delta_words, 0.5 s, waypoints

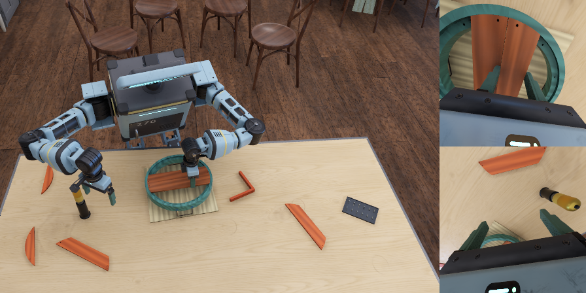R -431 1250 943, 0 100 0, -91 0 42, 110. L -93 1408 1163, -1 100 0, 22 0 -97, 52. Base. Camera 1495, 2 71 70, 100 -3 0

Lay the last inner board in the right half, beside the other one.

R right 0 tipaway 0 L down 2 away 1 tipaway 0 open 15
